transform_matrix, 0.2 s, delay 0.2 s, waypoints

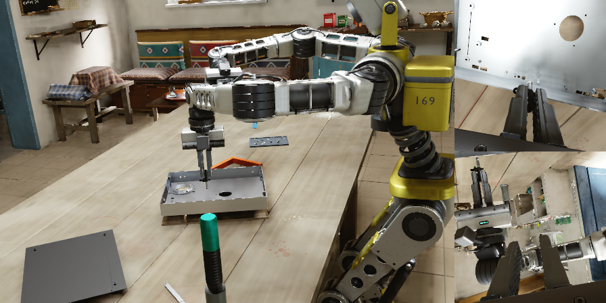R 466 107 294, -54 75 -38, -80 -60 -6, 22. L 454 297 136, 0 3 -100, -88 -48 -1, 8. Base. Camera -192 1366 647, 45 -83 -34, -89 -45 -7
right matrix: 0.270 -0.796 -0.541 0.466 -0.271 -0.602 0.751 0.107 -0.924 -0.056 -0.379 0.294; gripper: 0.022
left matrix: 0.477 -0.879 -0.005 0.454 -0.879 -0.477 0.031 0.297 -0.030 -0.011 -0.999 0.136; gripper: 0.008
base: 0.000 0.000 0.000

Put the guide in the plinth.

right matrix: 0.270 -0.796 -0.541 0.466 -0.271 -0.602 0.751 0.106 -0.924 -0.057 -0.379 0.294
left matrix: 0.454 -0.890 -0.036 0.454 -0.887 -0.456 0.070 0.313 -0.079 0.000 -0.997 0.094; gripper: 0.000
